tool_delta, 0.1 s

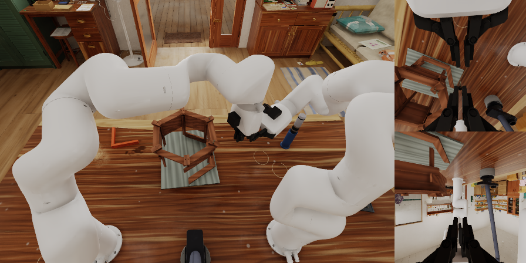R 211 564 452, -80 31 -51, 54 1 -84, 8. L 148 523 420, 0 100 0, 49 0 -87, 6. Camera 804, 0 77 64, 100 0 0

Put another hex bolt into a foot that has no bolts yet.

R495508468494504489501 L484477492500500517494
